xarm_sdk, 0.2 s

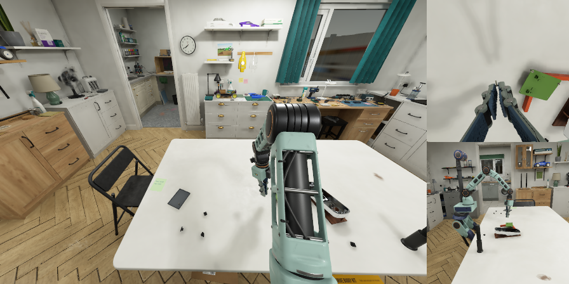R 515 -132 76, -13 -20 -97, 62 -78 8, 6. Base. Head 1 33. Camera 9 136 725, 84 1 -54, 1 -100 0
arm.set_servo_cartesian([515.4, -132.2, 75.8, 175.1, 13.0, 37.3])
arm.set_gripper_position(39)
base.move(0.0, 0.0, 0.0)
head.move(0.9, 32.9)

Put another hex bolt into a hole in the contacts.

arm.set_servo_cartesian([513.3, -180.8, 75.5, 174.0, 21.3, 43.4])
arm.set_gripper_position(37)
base.move(0.0, 0.2, 0.0)
head.move(0.9, 32.8)
